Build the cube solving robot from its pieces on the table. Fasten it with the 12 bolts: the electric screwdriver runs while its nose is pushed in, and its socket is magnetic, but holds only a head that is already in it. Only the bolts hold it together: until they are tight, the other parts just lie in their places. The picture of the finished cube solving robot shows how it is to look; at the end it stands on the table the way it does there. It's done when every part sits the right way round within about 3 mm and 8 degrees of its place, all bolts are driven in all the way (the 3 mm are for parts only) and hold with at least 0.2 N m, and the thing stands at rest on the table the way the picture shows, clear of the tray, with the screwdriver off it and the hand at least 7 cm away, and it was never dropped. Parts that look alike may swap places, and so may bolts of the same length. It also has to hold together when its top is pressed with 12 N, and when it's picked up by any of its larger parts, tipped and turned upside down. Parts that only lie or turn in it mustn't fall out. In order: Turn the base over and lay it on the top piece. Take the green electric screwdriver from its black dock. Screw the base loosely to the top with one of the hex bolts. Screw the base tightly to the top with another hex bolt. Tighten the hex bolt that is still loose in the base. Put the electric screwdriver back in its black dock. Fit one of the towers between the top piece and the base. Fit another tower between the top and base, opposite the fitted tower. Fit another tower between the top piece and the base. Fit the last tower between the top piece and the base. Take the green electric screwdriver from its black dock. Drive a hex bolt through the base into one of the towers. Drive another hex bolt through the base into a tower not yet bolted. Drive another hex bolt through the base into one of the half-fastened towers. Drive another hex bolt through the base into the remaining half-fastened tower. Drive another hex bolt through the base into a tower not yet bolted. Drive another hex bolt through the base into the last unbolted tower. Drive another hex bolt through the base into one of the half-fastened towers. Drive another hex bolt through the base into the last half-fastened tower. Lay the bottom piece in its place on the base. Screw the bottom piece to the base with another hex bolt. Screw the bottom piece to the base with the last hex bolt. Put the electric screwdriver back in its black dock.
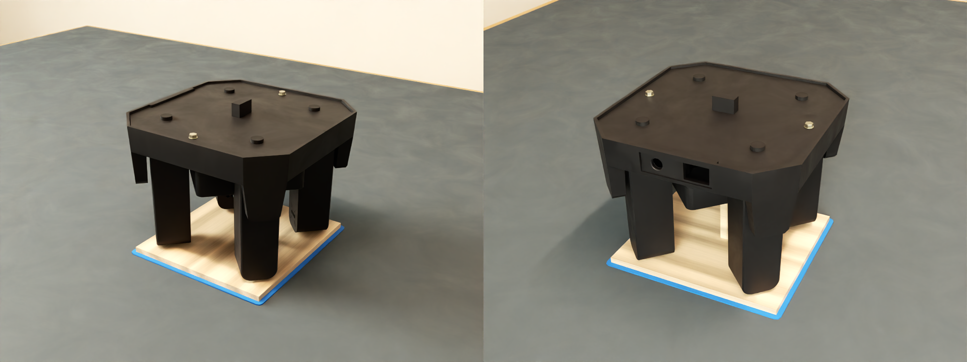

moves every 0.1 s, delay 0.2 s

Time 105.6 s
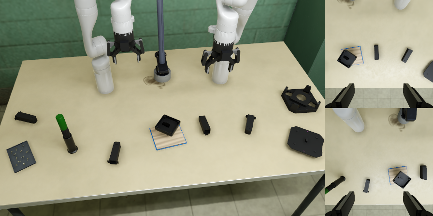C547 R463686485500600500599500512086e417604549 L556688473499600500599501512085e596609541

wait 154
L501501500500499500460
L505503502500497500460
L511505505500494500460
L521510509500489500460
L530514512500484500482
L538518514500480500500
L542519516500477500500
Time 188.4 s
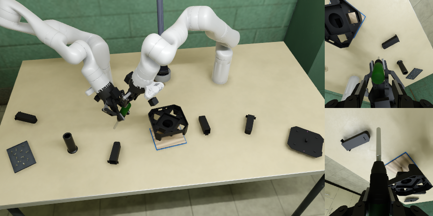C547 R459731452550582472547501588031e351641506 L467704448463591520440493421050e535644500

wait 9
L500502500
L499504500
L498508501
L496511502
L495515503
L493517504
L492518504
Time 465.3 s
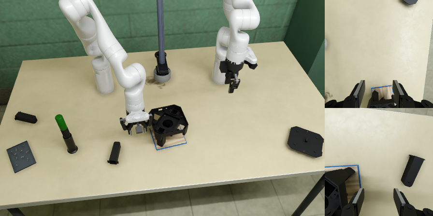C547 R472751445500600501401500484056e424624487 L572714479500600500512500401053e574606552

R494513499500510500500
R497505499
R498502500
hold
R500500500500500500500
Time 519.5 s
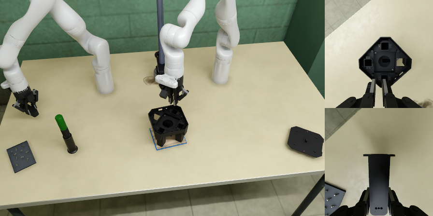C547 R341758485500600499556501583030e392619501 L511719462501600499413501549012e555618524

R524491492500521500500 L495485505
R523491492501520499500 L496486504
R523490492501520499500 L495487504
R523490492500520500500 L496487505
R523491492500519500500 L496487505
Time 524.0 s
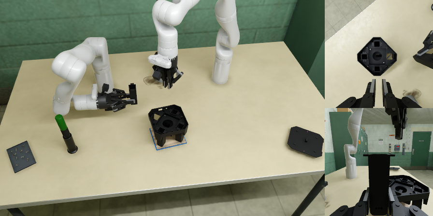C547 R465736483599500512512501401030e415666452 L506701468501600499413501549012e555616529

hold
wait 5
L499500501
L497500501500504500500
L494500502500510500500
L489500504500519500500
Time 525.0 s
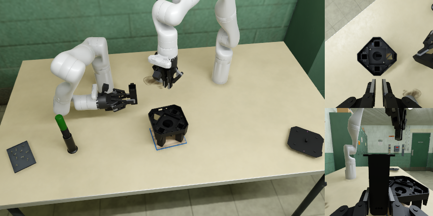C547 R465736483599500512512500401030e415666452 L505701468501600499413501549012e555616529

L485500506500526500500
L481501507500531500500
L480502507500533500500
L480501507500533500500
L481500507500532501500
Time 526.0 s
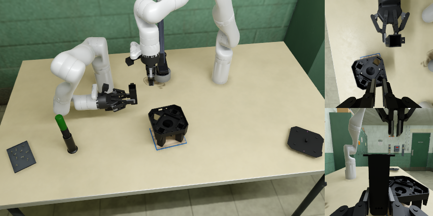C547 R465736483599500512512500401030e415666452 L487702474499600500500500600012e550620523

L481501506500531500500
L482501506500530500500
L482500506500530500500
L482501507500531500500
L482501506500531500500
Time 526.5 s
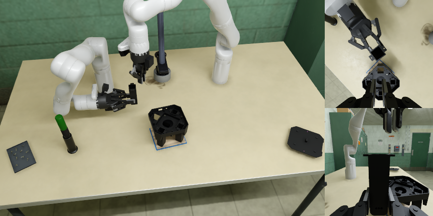C547 R465736483599500512512500401030e415666452 L477702477499600500556501583012e545624519

L482501506500530500500
L482501507501530500500
L482502507500529500500
L483505506500527500500
L487508505500521500500
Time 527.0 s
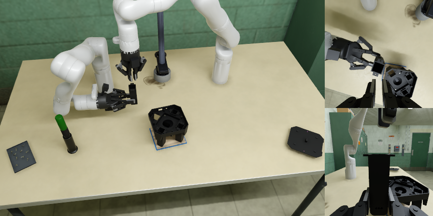C547 R465736483599500512512500401030e415666452 L467702481499600501592501539012e539629515

L492510502500514500500
L496508502500507500500
L499505501
hold
L501501500500500500500
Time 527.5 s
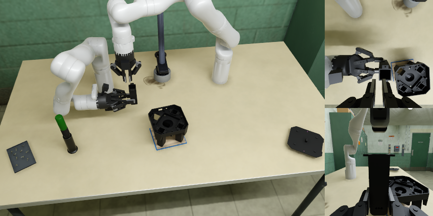C547 R465736483599500512512500401030e415666452 L462706483500600501599500512012e534633514

hold
hold
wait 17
L500501500
L499503500
L500507500
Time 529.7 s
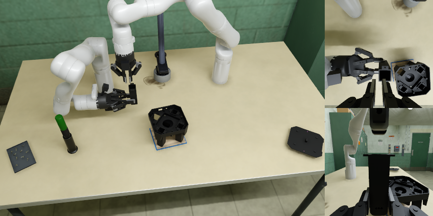C547 R465736483599500512512500401030e415666452 L462707483500600501599500512012e534633514

L501511500500500499500
L501513500
L501514500500501499500
L501513499
L500511499
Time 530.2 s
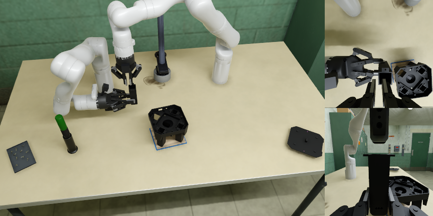C547 R465736483599500512512500401030e415666452 L462711483500600501599499512012e534634513

L499507499
L500505500
hold
hold
hold
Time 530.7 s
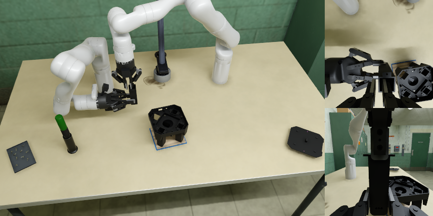C547 R465736483599500512512500401030e415666452 L462716482501600501599499511012e534634512

L500500500
L500500500500500500488
hold
hold
hold
hold
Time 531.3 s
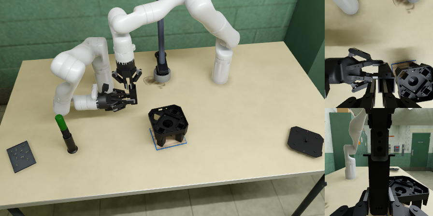C547 R465736483599500512512500401030e415666452 L463716482501600501599499511004e534634512

hold
hold
hold
hold
R500500500500499500500
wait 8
R500500500500500500523
hold
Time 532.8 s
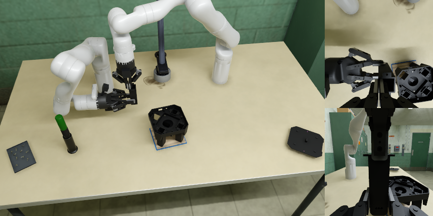C547 R465736483599500512512500401030e415666452 L463716482501600501599499512002e534634512

hold
L500500500
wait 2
R499500500
R497500500e493498502
R493500500e485496503
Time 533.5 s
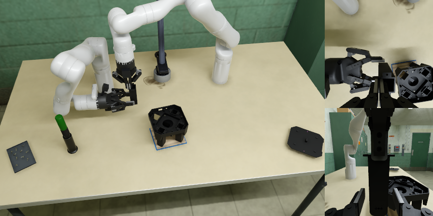C547 R465736483599500512512500401053e415666452 L463716483501600501599499511002e534634512

R486500499e476494506
R480500498e469493508
R478500497e467492510
R480500498e469492511
R485500498e475493509
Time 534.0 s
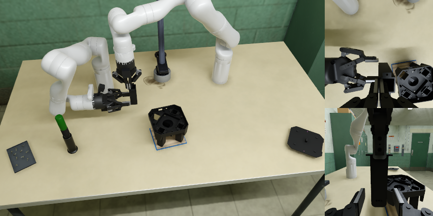C547 R460736483599500512512500401053e405664454 L463716483501600501599499511002e534634512

R490500498e483495507
R495499499
hold
hold
hold
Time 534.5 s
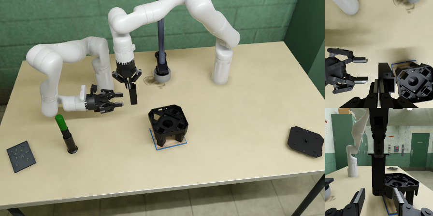C547 R452736482599500512512500401053e394661458 L463716483501600501599499511002e534634512

hold
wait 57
R498500501500498501508e498494504 L501500500500498500500
R496499505499495504500e496483511 L503500499500494500500
R493497509498491509500e504469518 L506499497500487500500
R490494514497486514500 L510499496500478500500
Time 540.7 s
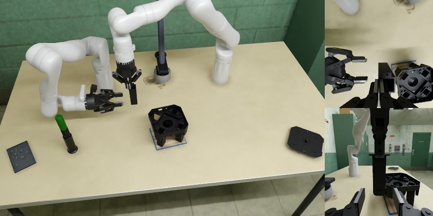C547 R452736482599501514514500401060e393661459 L463716483501600501599499513002e534634512

R484492517494481519500 L513500495500471500500
R477491519491476523500 L515501494500467500500e505486516
R472492518489474524500 L515500494500465501500e501484524
R472493513488475522500 L515499494500466501500e498486526
R472495508487476520500 L515499493500466500500e496489524
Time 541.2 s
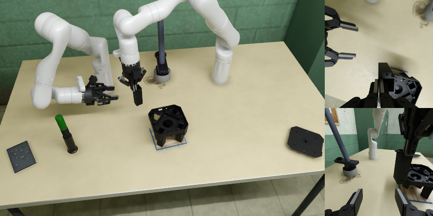C547 R443732491584534541545499410061e404638472 L469717480501600501581499558002e537630516

R472495503486477519500e534471537 L515499493500467500500
R472495500485477517500 L514500494499469500500
R471496497483475516500 L514500494499469500500e501494512
R468497494480474515500 L514501495500469500500e498495514
R468498491478475514500 L515500494500469500500
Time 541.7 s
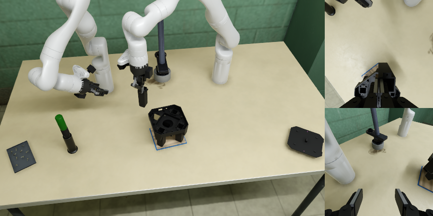C547 R428730493546570555577499437061e421620493 L477716476499600501532499595002e537625525

R471499489479477511500 L515500494500468500500
R475500488480478509500 L514501494500469500500
R481500489484482506500 L511501495499475500500
R486499491487486504500 L508500496499482500500
R488499492489488503500 L506499497500485500500
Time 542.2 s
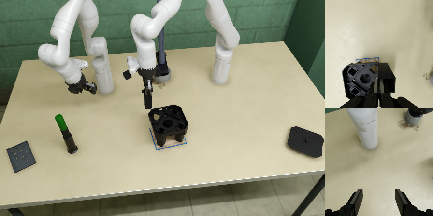C547 R412729487511593535597498474061e424609518 L485717473499600501475499597002e537622530

R488499492489489503500e504495524 L507500497500485499500
R488500492489489502500e510496522 L507500497500485499500
R486500489486487501500e505496526 L509500496500480500500
R484501486482483500500e496496531 L512500495500474500500
R484502485482483500500 L513501495500474500500
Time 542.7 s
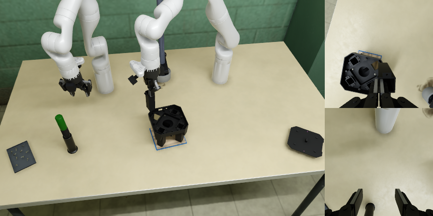C547 R406729482502599516600499496061e425606530 L489717472499600500447500585002e538622532

R487501488486487500500 L508502497500482500500
R491500491490490499500 L505502498500490500500
R493500493492492498500 L503502498500493500500
R493501492492493498500 L503503498499493500500
R493501493492493499500 L503503499500493500500
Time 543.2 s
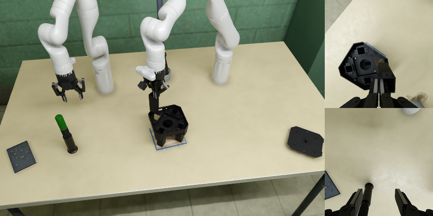C547 R399730476503600491598499522061e420604543 L494718470499600500421499562002e538621533

R493501493492492499500 L502503500500494500500
R493500493492492498500 L502503499500494500500
R494501493493493497500 L502503499500496500500
R495501494494494497500 L501503499500498500500
R495501494494494498500 L501503500
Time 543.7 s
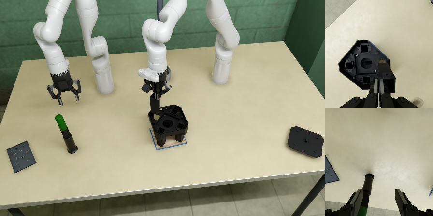C547 R396730472510597478593499536061e419604544 L495719469499600499415500552002e538621533

R495501494494494498500e498501492 L501503500500499500500e496501502
R495501494494494497500 L500503500
R495500494494494497500 L500503500500499500500
R495500494494494497500 L501503500500498500500
R495501494494494497500e494502485 L501502500
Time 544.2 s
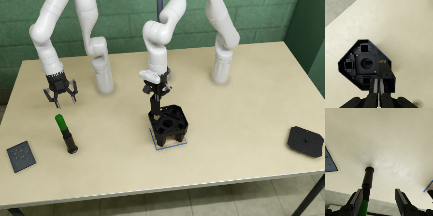C547 R393731468517594469589499546061e419605539 L495721469499600499414500550002e537621534

R495501494494494497500 L500502500500499500500
R495500492493493496500 L500502500
R494501491493492495500e486505474 L500503500
R494501491493492494500
R495501492493492494500e479508475 L500502500
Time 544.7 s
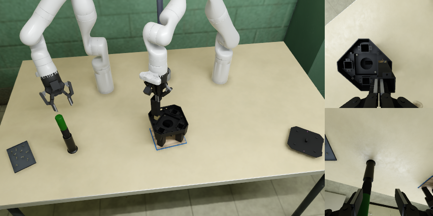C547 R391731464527588461582500557061e417606529 L495722469499600499412500548002e536621534

R494501492493492495500 L500502500
R494502490492490494500e469511476 L500502500
R493502486490487490500e454517472
R491503484489485487500e441524471
R490503483489483486500e435530474
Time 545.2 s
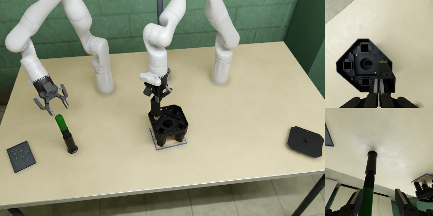C547 R388732459544579457571500571061e405610516 L495724469499600499413500548002e536621533

R491503482488482485500
R491504482489483484500
R493504486492486487500
R496503491495490491500
R499502495497495495500
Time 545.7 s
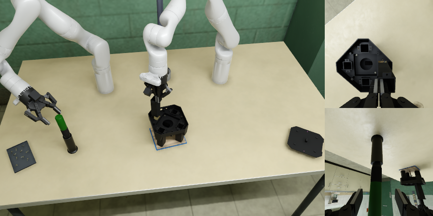C547 R383733450574556462546500589061e375627500 L495724469499600499413500548002e536621533

hold
hold
hold
hold
hold
hold
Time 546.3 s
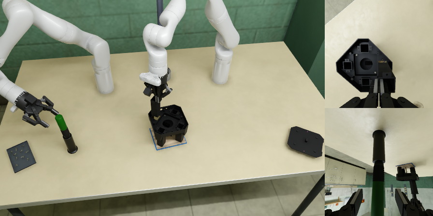C547 R382734448579550465540500592061e367635496 L495724469499600499413500548002e536622533

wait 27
R501500499
R503501498 L500501500
R505502497 L500502500
R507504497 L500503500
R510507496501500499500 L500504500
R515509494 L500505500
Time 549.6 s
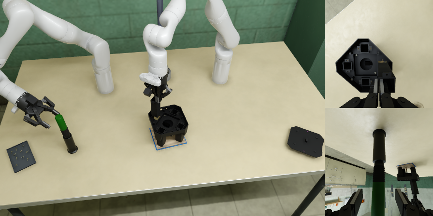C547 R384734447579550465540501592061e367635495 L495724469499600499413500548002e536622533

R517511492 L500505500
R517511491 L500504500
R516511492501501500500 L500503500
R514509494
R510507496 L500501501
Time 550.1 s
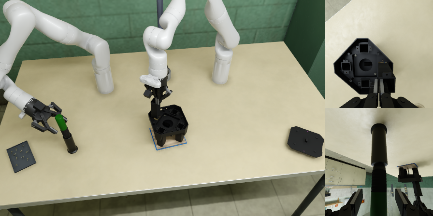C547 R392740443580549466540499592061e369636492 L495726469499600499413500548002e536622533

R507504497500500500500 L500501500
R505502498 L499502500
L500502500
L500502500
R500500500 L500501500
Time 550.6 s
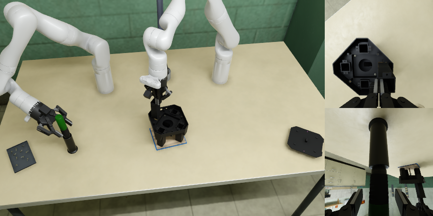C547 R396742442580550466540498592061e370637489 L495727469499600499413500548002e535622533

hold
R500500500500500500460
R500500500500500500460
R500500500500500500460
hold
R500500500500500500460
